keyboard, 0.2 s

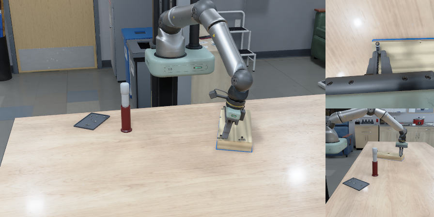R 236 715 1422, -21 98 3, 11 0 99, 5. Base. Camera 771, 0 39 92, 100 0 0

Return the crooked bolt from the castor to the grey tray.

> d1 r1 i1 j3 x5
